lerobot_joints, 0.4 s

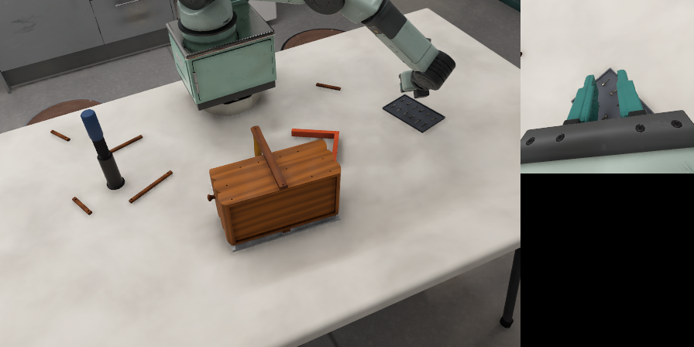R joints -34 77 19 62 23 67 46, 298 448 71, -66 26 -70, 33 94 4, 28. Camera 1240 -337 920, -67 22 -70, 39 92 -8
{"j1.pos": -34.1, "j2.pos": 76.6, "j3.pos": 18.9, "j4.pos": 61.6, "j5.pos": 23.1, "j6.pos": 66.7, "j7.pos": 46.3, "grip.pos": 30}

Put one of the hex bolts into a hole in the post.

{"j1.pos": -22.9, "j2.pos": 72.9, "j3.pos": 27.0, "j4.pos": 83.8, "j5.pos": 40.9, "j6.pos": 40.5, "j7.pos": 48.7, "grip.pos": 30}
